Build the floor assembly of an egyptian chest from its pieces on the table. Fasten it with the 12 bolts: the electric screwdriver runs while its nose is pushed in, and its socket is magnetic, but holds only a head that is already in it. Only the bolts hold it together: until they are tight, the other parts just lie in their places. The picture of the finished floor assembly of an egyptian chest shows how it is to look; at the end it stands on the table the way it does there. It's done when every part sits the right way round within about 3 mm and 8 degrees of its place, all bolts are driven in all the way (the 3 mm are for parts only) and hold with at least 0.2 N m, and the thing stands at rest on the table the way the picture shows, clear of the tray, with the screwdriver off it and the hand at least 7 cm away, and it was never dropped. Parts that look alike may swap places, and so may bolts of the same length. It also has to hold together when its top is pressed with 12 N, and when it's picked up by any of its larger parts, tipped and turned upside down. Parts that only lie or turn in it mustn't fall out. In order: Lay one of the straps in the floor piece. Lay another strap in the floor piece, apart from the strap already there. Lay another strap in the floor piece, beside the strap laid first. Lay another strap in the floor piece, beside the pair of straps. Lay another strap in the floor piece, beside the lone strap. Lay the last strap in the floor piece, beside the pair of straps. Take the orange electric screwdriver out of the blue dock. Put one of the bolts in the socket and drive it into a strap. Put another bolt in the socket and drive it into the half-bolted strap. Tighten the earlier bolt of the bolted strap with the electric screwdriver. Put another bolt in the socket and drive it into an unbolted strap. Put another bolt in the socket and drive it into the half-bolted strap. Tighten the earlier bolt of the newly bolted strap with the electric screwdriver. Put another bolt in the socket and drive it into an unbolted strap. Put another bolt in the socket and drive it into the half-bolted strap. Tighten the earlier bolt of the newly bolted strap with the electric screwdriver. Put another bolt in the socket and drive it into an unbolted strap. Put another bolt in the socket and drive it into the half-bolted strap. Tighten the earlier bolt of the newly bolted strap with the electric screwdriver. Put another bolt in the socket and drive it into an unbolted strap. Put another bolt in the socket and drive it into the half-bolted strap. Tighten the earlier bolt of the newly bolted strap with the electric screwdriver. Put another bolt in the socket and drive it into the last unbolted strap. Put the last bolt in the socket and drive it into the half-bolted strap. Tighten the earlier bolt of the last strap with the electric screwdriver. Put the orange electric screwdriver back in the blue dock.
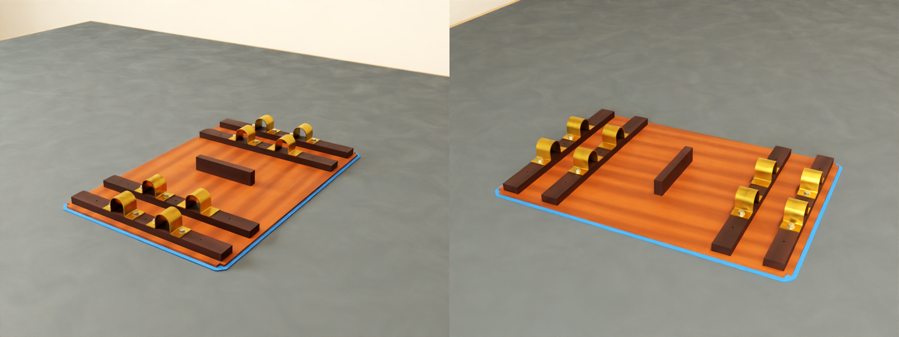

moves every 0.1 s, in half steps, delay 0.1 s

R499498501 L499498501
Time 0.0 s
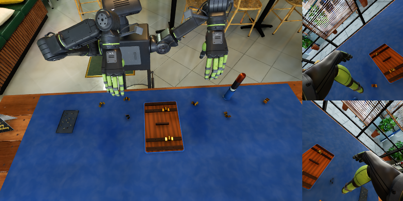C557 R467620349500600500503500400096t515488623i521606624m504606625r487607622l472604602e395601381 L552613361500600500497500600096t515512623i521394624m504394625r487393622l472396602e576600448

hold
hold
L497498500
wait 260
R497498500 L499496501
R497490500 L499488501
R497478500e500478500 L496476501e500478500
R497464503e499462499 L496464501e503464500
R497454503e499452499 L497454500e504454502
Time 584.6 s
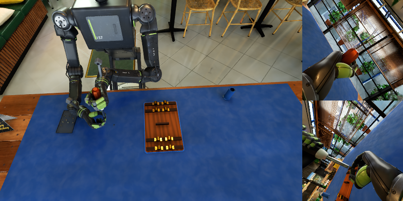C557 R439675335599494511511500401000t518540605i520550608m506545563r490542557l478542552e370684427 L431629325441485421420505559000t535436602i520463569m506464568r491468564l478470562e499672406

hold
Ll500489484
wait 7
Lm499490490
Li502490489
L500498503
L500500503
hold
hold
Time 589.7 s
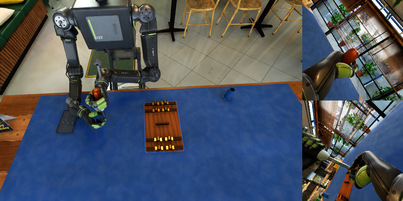C557 R439675335599494511511500401000t518540605i520550608m506545563r490542557l478542552e370684427 L431630325442486420419504558000t535436602i520463568m505464569r491468564l478470562e498673407

L500488503
L500486503
L501484504
L503484503
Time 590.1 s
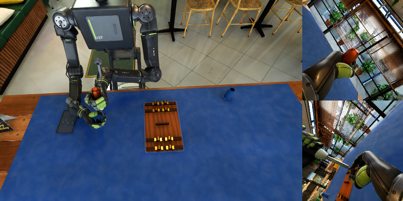C557 R439676335599494511511500401000t518540605i520550608m506545563r490542557l478542552e370684427 L431628325441486421419504559000t535436602i520463568m505464569r491468564l478470562e498672406

L503486503
hold
hold
hold
hold
hold
hold
hold
hold
Lm500490489
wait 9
Lm500490490
hold
hold
hold
hold
hold
Ll499490485
hold
hold
hold
hold
hold
hold
hold
Li502490490
hold
hold
hold
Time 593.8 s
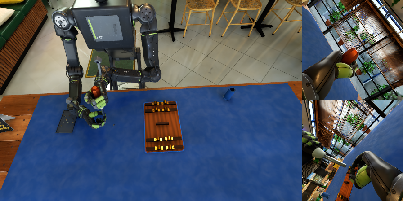C557 R439676335599494511511500401000t518540605i520550608m506545563r490542557l478542552e370684427 L431626325441486421419504559000t535436602i520463569m506464568r491468564l478470562e498672406

hold
Li501490489
Ll500489484
hold
L500500503m499490490
L500502503
L499504501r498488489
L499502501
L497502503
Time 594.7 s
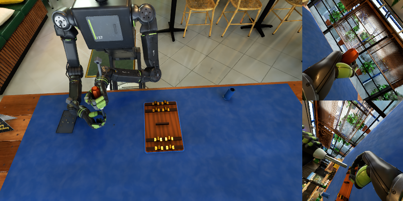C557 R439675335599494511511500401000t518540605i520550608m506545563r490542557l478542552e370684427 L431628325441486421419504559000t535436602i520463569m505464569r491468564l478470562e498672406

L498502504
L500500503
Li501490489r499488488
L501498501
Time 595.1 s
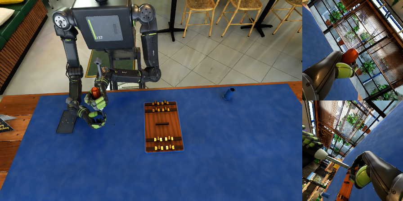C557 R439675335599494511511500401000t518540605i520550608m506545563r490542557l478542552e370684427 L430628325441486421419504559000t535436602i520463569m505464569r491468564l478470562e498672407

Lm500490489
hold
L500498503
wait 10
L501498501
hold
L500500503
hold
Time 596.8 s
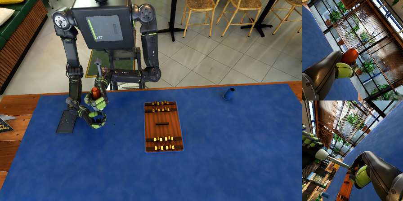C557 R439676335599494511511500401000t518540605i520550608m506545563r490542557l478542552e370684427 L430629325441486421419504559000t535436602i520463569m505464568r491468564l478470562e498673407

L500498503500502500500m500490490
L500498503500504500500
L500498503500504500500
L500498503501506499500e513496496
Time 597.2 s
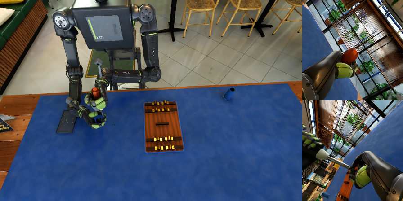C557 R439676335599494511511500401000t518540605i520550608m506545563r490542557l478542552e370684427 L430629325439485422421504561000t535436602i520463569m505464569r491468564l478470562e499673407

L500498503501506499500
L500496506500504500500
hold
hold
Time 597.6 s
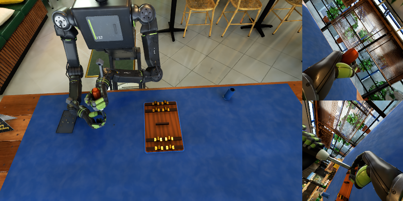C557 R439676335599494511511500401000t518540605i520550608m506545563r490542557l478542552e370684427 L430629326437485424423504563000t535436602i520463569m505464569r491468564l478470562e500673407

L501496501501496499500
L500496500501494499500
L500496500501492499500l499490484
L501498499501492499500
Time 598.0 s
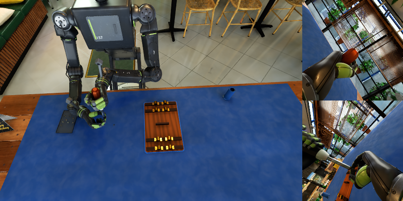C557 R439675335599494511511500401000t518540605i520550608m506545563r490542557l478542552e370684427 L430629325439485422421504561000t535436602i520463569m505464569r491468564l478470562e499673407

L504498499503492500500
L506498497503492500500
L506496500501494499500
L504496502500494500500m500490489
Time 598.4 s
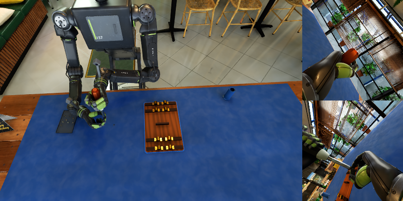C557 R439676335599494511511500401000t518540605i520550608m506545563r490542557l478542552e370684427 L431630324444486418417504556000t535436602i520463569m505464569r491468564l478470562e496673407

hold
L501498504
L498498504501502499500
L498498504501504499500e510496496
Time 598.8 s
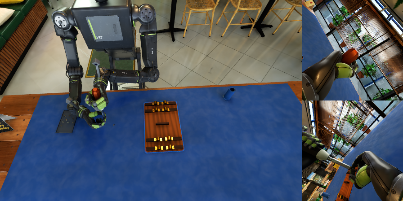C557 R439676335599494511511500401000t518540605i520550608m506545563r490542557l478542552e370684427 L431630325445486418416504555000t535436602i520463569m506464568r491468564l478470562e495673407

L498496504500506500500
L497496503500508500500
L497496503501508499500
L498496504499512499500
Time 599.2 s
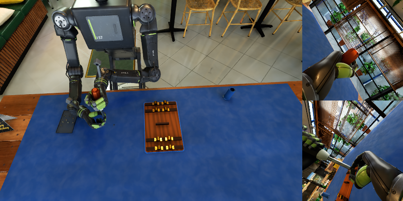C557 R439676335599494511511500401000t518540605i520550608m506545563r490542557l478542552e370684427 L430630325442485420419504559000t535436602i520463569m506464568r491468564l478470562e497673407

L498496507499516499500
hold
hold
L503498500501492499500r498489488l500489484
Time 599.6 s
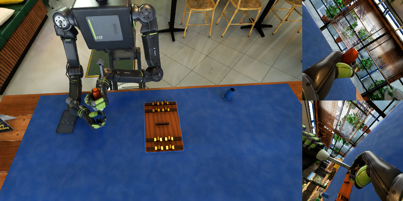C557 R439676335599494511511500401000t518540605i520550608m506545563r490542557l478542552e370684427 L429630326436485425424505564000t535436602i520463569m506464568r491468564l478470562e501672407

L506500497503482500500
L506498497503478500500e468500495
L506498497503480500500
hold
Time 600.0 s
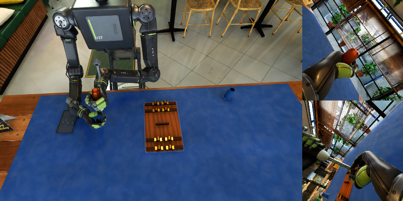C557 R439676335599494511511500401000t518540605i520550608m506545563r490542557l478542552e370684427 L431630325445486418416504555000t535436602i520463569m506464568r491468564l478470562e496673407

L500496503501502499500
L498494504500510500500m500490490r499489488
L497494506500512500500
L500494506499510499500
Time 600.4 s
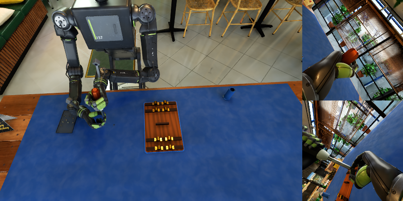C557 R439675335599494511511500401000t518540605i520550608m506545563r490542557l478542552e370684427 L430630325444485419417503556000t535436602i520463569m506464568r491468564l478470562e496673407

L500490506
L503486503i501491488
L501482501
L501484501
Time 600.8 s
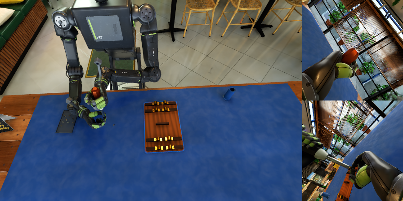C557 R439675335599494511511500401000t518540605i520550608m506545563r490542557l478542552e370684427 L430628325441485421419504559000t535436602i520463568m506464568r491468564l478470562e498673407

L503486503
Lr499488488
Li501490489m499490490
hold
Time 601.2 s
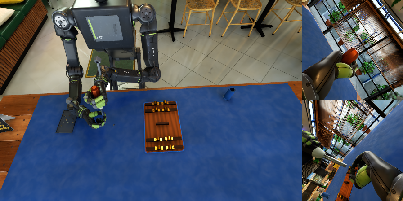C557 R439676335599494511511500401000t518540605i520550608m506545563r490542557l478542552e370684427 L431626325441485421419504559000t535436602i520463568m505464568r491468564l478470562e497672406

hold
hold
hold
hold
hold
hold
Lm500490490
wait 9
Ll499490485
hold
hold
hold
hold
Li502490489
hold
Lr498488489
hold
hold
Ll500489484
hold
hold
hold
Li501490490
hold
hold
hold
Li501490489r499488488
hold
L501498501
L501502501
L503504500
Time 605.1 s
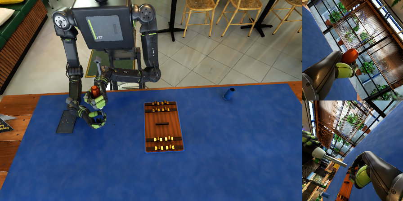C557 R439675335599494511511500401000t518540605i520550608m506545563r490542557l478542552e370684427 L431627325441485421419504559000t535436602i520463569m505464569r491468564l478470562e497672406

L503504500503498500500
L503504503
L501502501
L501500501e507496496
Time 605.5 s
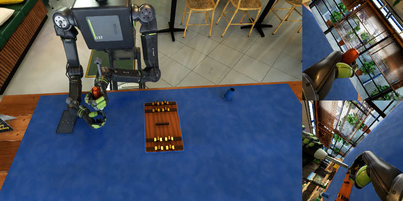C557 R439676335599494511511500401000t518540605i520550608m506545563r490542557l478542552e370684427 L431628325442485420419504558000t535436602i520463569m505464569r491468564l478470562e497673407

hold
L501498501m500490489
L500498503
L500498503
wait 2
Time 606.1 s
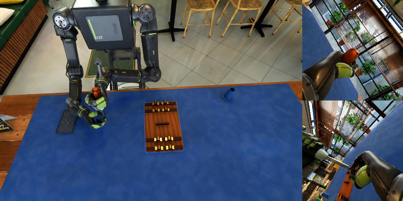C557 R439676335599494511511500401000t518540605i520550608m506545563r490542557l478542552e370684427 L431629325442485420419504558000t535436602i520463569m506464568r491468564l478470562e498672407

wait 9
L501498501
hold
L501500501
L500500503500502500500r499489488
hold
L500498503501504499500
